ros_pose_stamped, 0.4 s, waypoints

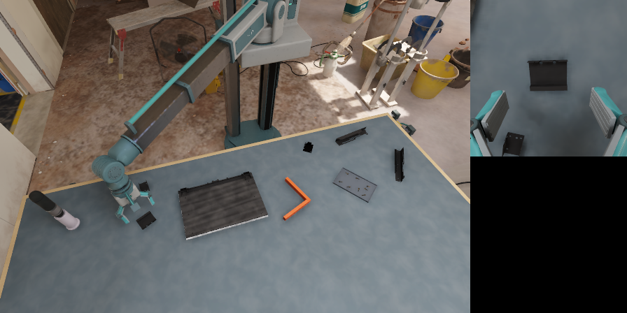R 691 -670 68, 17 8 -98, 46 -89 0, 91. Base. Camera 1178 -421 909, -59 14 -79, 26 96 -3
pose: {position: {x: 0.6908, y: -0.6703, z: 0.0684}, orientation: {x: -0.967, y: -0.238, z: -0.093, w: 0.021}}
gripper: {position: 0.0914}
base: {forward: 0.0000, left: 0.0000, turn_left: 0.000}

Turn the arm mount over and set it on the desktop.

pose: {position: {x: 0.6683, y: -0.6813, z: 0.0580}, orientation: {x: -0.912, y: -0.227, z: -0.333, w: 0.072}}
gripper: {position: 0.0900}
